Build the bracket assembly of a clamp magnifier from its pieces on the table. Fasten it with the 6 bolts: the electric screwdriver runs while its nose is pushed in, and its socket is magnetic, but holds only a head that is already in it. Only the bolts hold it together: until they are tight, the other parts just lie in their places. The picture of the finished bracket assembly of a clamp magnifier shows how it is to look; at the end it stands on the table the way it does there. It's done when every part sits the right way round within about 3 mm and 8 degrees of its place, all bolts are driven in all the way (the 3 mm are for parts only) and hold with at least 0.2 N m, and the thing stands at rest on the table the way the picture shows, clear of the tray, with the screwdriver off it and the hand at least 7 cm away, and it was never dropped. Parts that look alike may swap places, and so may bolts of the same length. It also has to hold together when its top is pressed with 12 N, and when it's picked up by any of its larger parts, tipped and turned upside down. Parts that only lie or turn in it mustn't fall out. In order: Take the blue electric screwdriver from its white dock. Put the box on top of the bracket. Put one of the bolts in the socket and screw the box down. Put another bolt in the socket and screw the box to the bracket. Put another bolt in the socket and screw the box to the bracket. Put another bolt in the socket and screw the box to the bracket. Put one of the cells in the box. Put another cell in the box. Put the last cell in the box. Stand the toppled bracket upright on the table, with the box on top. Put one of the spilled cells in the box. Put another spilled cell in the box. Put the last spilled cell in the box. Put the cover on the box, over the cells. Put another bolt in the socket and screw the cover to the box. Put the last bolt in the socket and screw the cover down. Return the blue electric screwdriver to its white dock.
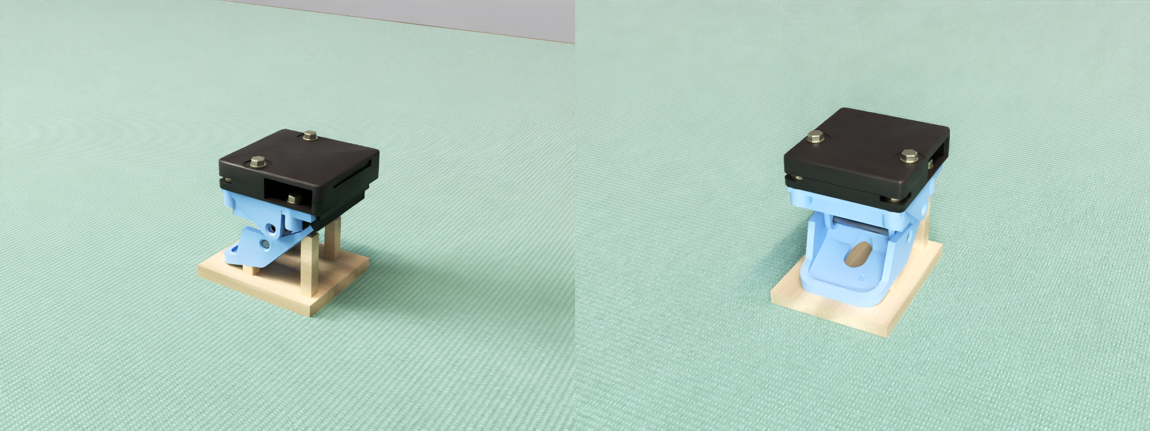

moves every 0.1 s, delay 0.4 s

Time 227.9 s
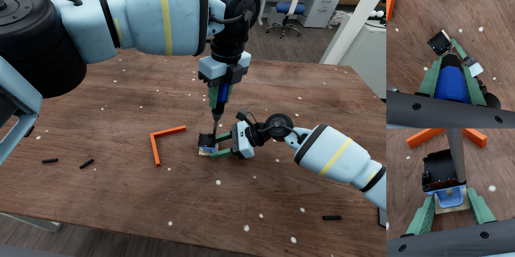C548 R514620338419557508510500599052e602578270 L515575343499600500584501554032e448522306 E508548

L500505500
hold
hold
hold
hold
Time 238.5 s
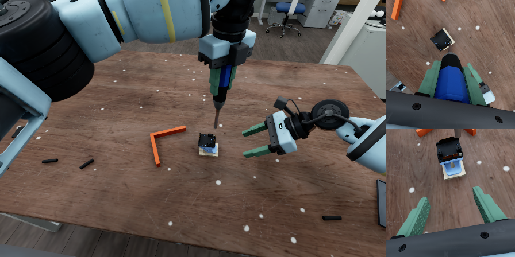C548 R542606329428569511515499599070e622565258 L515565343500600500584500555032e449524306 E508548

R549506478497504487500
R547504478496503487500
R547504478496504486500
R547504478496504486500
R547504477496504487500
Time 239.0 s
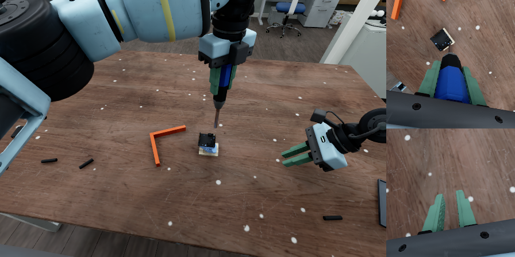C548 R569608317449585513523499597007e634555242 L515564343500600500584500555032e449523306 E508548

R547504476496504487500
R547505475496504487500
R548505475495504487500e505489478 L499495496
R549504476495504487500 L497490491
R550504477495504487500 L495483483
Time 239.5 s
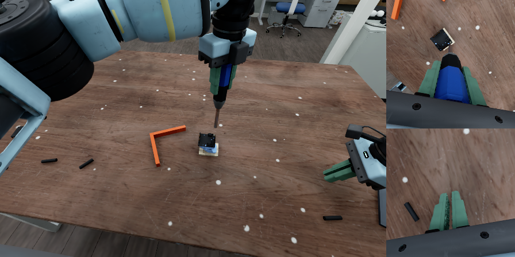C548 R595611304472596509530499595007e640550229 L515564343500600500584500555032e449523306 E508548

R549505476495504487500 L492477476
R547504477495504488500 L493471472e484480496
R542504478495504489500 L494472471
R528506485496502492500 L495478477e489480495
R512508494 L496484485e491480494
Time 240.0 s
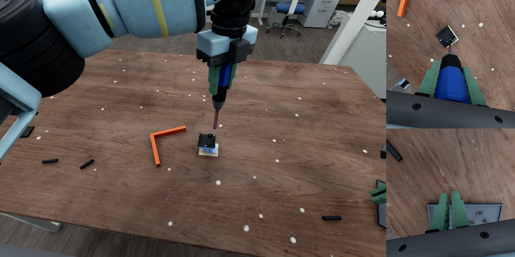C548 R622614292497600502537500593007e642546217 L513558336500600500584500554032e444520306 E508548

R502507499 L497491493
L499497498
hold
hold
hold
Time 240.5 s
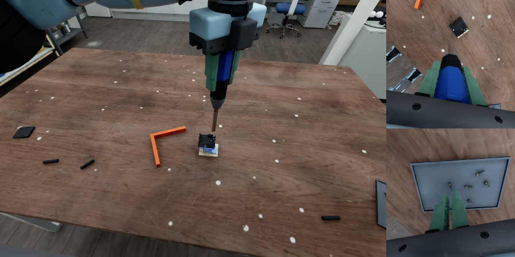C548 R635618285508600496540500592007e643546213 L511549326499600500584500555032e439511303 E508548

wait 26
R500502500
R500504500
R500505501
R501505501
R501506501
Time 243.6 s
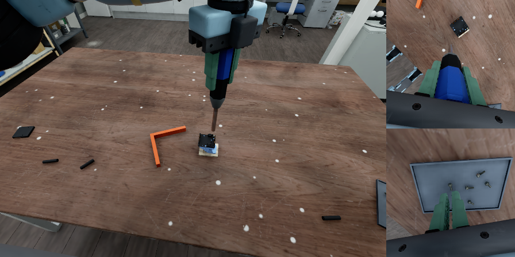C548 R635618285508600496540500591007e642546213 L511548326500600500584500555032e439511303 E508548

R501506500
R500505500
R500503500
R500503500
hold
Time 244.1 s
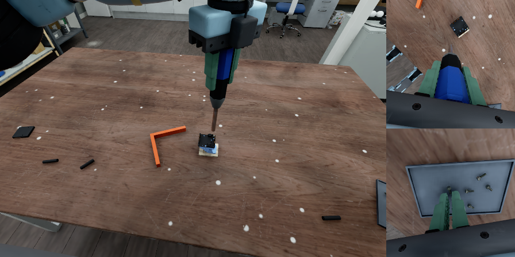C548 R635621286508600496540500591007e642546214 L511548326500600500584500555032e439511303 E508548

R500500500
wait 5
R500500500500500500494
hold
hold
hold
hold
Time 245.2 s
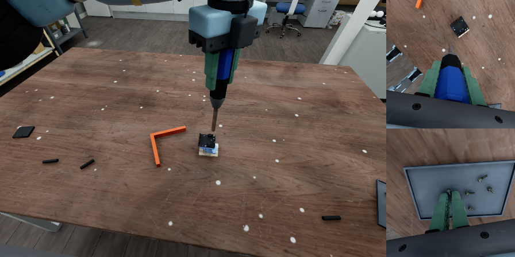C548 R635622286508600496540500592007e642547214 L511548326500600500584500555032e439511303 E508548

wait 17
R499499500
R499496500
R498491500
R491485503501499502500
R480482507503498505500
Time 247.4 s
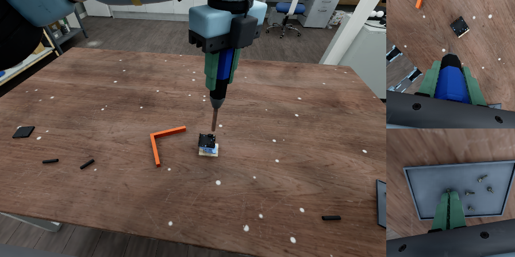C548 R635622286508600496540500591002e642547214 L511548326500600500584500555032e439511303 E508548

R465487512504498510500
R453492516505497514500
R449495517506496516500
R449494518507497516500
R447495518506497516500
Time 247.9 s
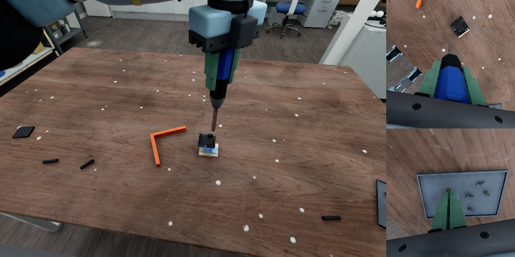C548 R626615289500600500538500592002e642546215 L511548326500600500584500555032e439511303 E508548

R446496518506496516500
R446496517506496517500e497506517
R447494517505497517500
R448493517505497516500
R448494517505496516500
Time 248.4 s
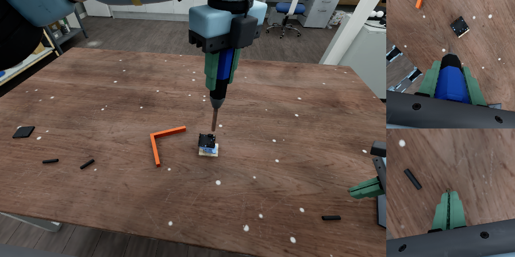C548 R597612298471595510532500595002e641550222 L511548326500600500584500555032e439511303 E508548

R448494517505496517500
R449492517505497517500
R449491516505497517500
R448492515504497516500
R448493516504497516500e484518525
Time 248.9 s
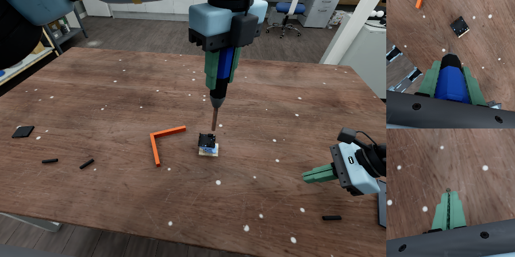C548 R568608307442580515525500597002e638555233 L511548325500600500584500555032e439511303 E508548

R448493516504497517500
R449493516504497517500 L500503500500499500500
R449493516503496517500 L500508500500498500500
R449492516503496516500 L499513501500497500500
R452493515503497515500 L498518502500496500500
